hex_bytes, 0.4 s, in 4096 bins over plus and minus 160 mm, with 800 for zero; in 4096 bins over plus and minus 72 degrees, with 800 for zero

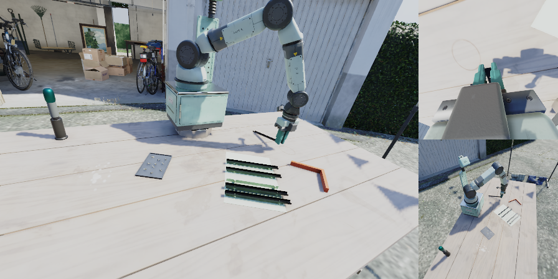R 391 400 810, -3 100 7, -92 0 -38, 14. Camera 451, 5 47 88, 99 -11 0

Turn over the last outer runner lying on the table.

83F7FA96E7FB8527FDDF7
